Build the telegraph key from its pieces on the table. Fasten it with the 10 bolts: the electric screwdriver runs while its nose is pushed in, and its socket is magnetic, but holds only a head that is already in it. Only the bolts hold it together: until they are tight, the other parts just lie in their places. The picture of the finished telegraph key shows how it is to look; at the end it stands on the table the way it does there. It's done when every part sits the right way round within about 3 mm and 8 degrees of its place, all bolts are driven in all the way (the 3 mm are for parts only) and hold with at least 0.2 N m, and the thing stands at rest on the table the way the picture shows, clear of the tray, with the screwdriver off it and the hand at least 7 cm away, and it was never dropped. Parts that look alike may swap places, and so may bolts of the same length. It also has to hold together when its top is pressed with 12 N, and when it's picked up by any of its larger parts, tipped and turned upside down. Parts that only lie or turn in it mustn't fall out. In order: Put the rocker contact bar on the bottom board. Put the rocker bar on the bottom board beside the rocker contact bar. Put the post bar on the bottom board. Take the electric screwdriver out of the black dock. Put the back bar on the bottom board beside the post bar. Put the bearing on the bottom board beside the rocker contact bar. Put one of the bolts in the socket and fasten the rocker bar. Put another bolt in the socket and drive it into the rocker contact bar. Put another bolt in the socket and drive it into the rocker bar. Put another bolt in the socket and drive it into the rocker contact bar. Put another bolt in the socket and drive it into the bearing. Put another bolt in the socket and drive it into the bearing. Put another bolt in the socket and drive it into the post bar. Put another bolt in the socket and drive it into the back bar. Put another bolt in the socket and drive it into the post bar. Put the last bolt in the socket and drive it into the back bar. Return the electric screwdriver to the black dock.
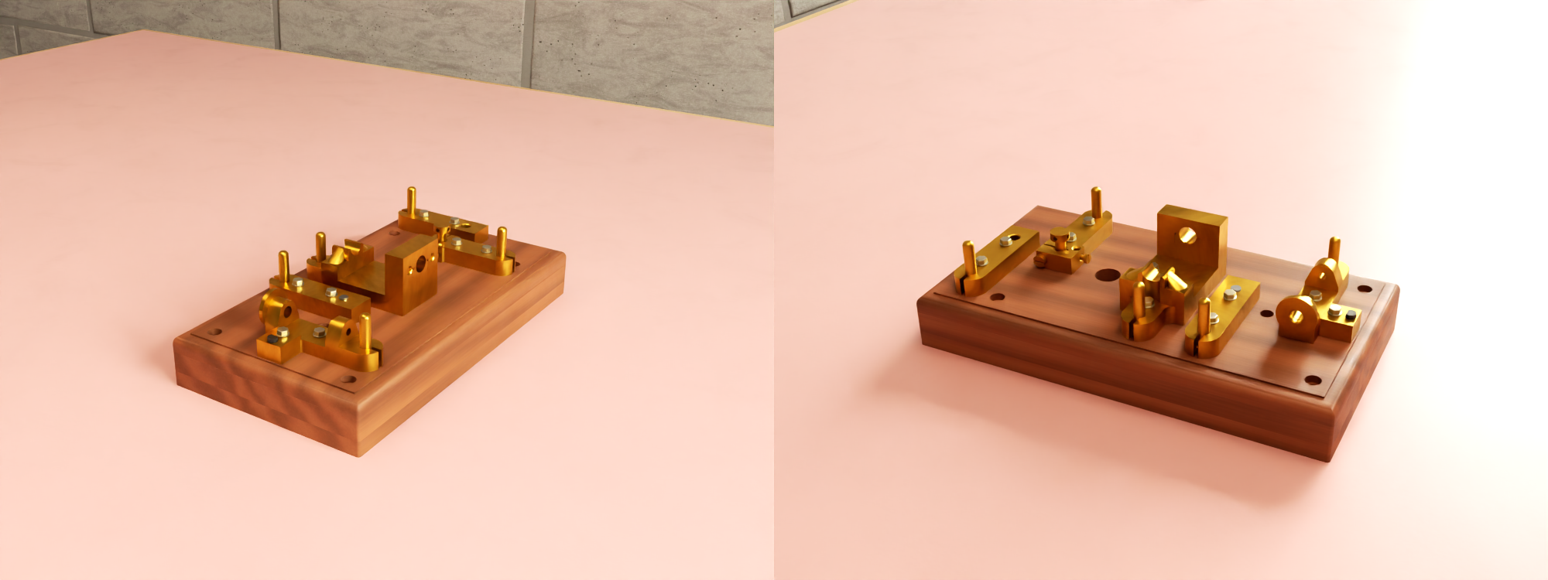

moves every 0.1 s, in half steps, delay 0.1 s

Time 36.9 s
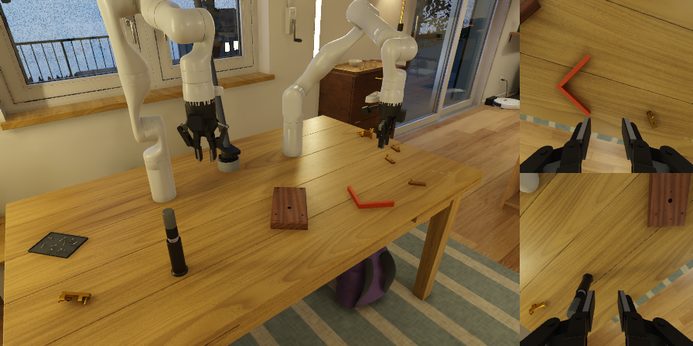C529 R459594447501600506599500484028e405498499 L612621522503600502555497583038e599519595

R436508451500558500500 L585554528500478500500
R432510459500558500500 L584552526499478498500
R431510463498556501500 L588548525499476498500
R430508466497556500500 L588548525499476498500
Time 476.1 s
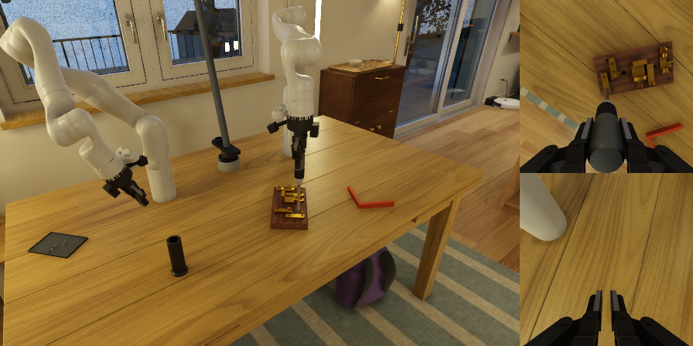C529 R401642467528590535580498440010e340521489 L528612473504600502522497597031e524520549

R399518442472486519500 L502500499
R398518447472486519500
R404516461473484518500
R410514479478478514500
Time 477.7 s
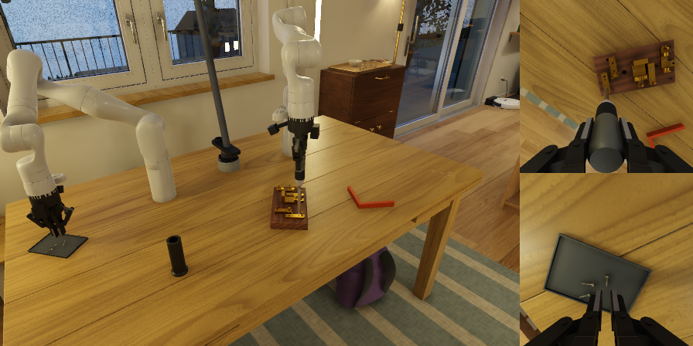C529 R335660453498600507598501518010e310546517 L528613472504600501522498597031e525520549

R503512500
R502506499
hold
hold
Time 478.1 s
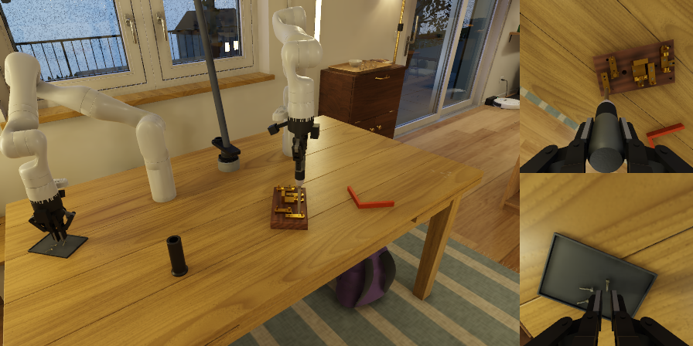C529 R335664453497600507598502518010e309548515 L528613472504600501522498597031e525520549

hold
hold
hold
hold
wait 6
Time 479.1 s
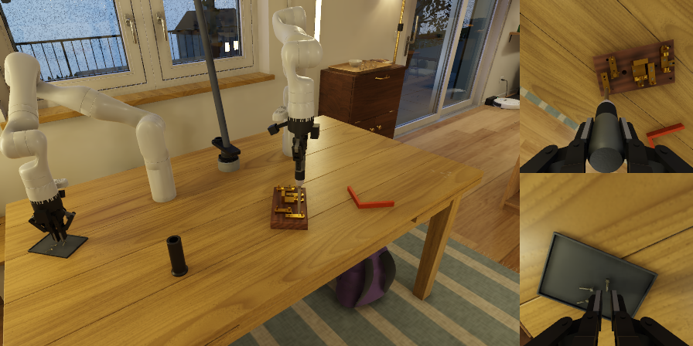C529 R335664453497600507598502518010e310548515 L528613472504600501522498597031e525520549

hold
hold
hold
hold
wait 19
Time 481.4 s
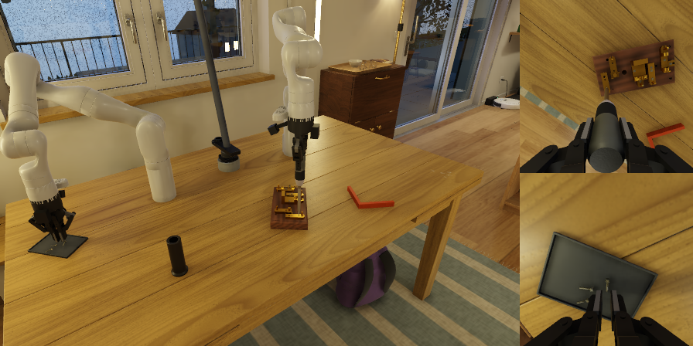C529 R335664453497600507598502518010e309548515 L528613472504600501522498597031e525520549

hold
hold
hold
hold
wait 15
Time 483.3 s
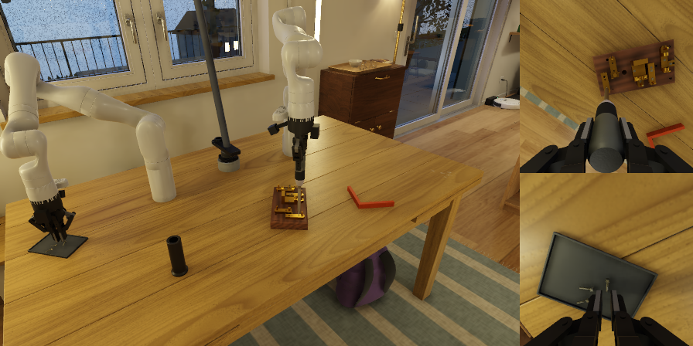C529 R335664453497600507598502518010e309548515 L528613472504600501522498597031e525520549

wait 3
R500504500498502501500 L500500500
R500510497498504501500e494510495 L500504500
R500516497500506500500 L500506500
R500518497500506500500 L500506500
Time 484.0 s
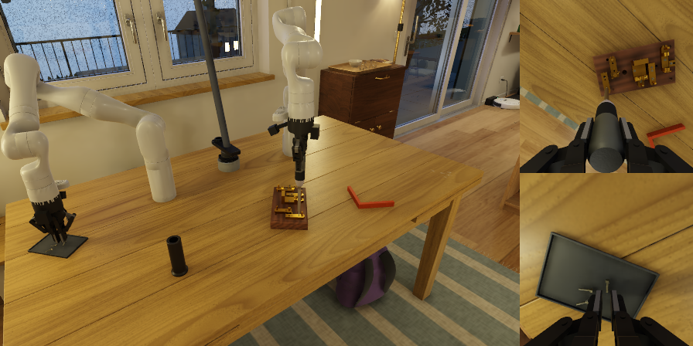C529 R336665452497600506599502516010e309549515 L528614472504600501522498597031e525520549

R500516497500504500500
R502514499 L503502500
R500510500
R500508500
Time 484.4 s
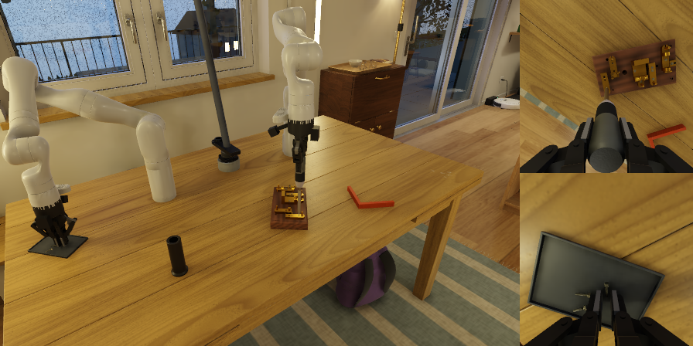C529 R336669452497600506599502513010e308551513 L528615472504600502522498597031e525520549

R500506500
R502506499 L499498498
hold
hold
hold
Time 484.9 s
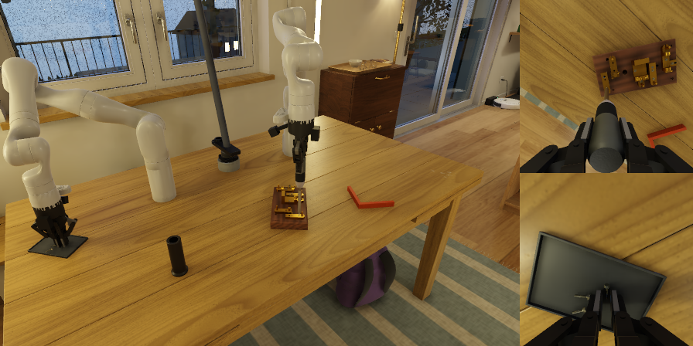C529 R336669452497600506599502514010e308551512 L528615472504600501522498597031e525521549

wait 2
R500506500500500500490
L500500500
L500504500
R500506500 L500506500
L501506502
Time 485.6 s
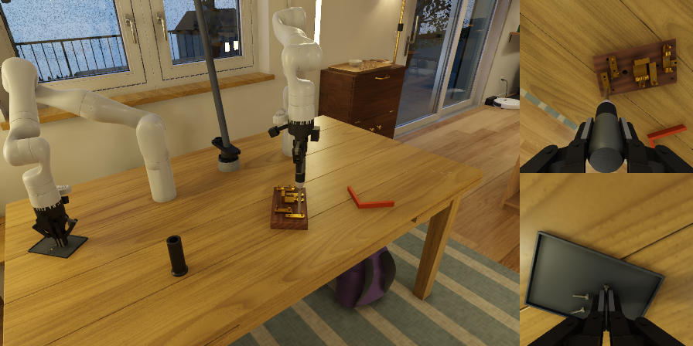C529 R336669452497600506599502514002e308551512 L528615472504600501522498597031e525521549

L498504504
L496502505
L499502498
L505502494
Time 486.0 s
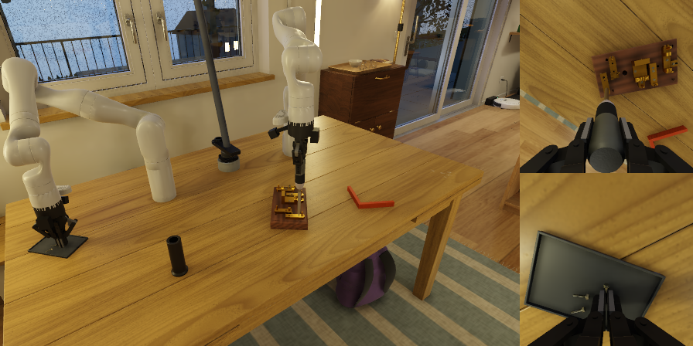C529 R336669452497600506599502514002e308551512 L528616473504600501522498597031e524520549

L507502499
L505500509
L497500502
L492500493
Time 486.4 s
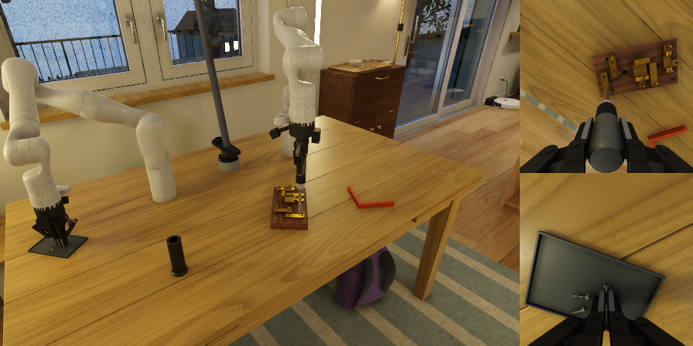C529 R336669452497600506599502514002e308551512 L529617473503600501522498597031e525520549

L498500494
L505500504
L501500504
L494500499
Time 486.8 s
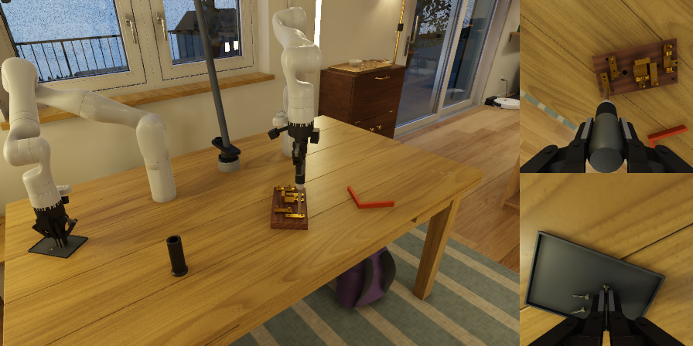C529 R336669452497600506599502514002e308551512 L528617472504600501522498597031e525521549

L498502497
L506502495
L509502498
L503502500
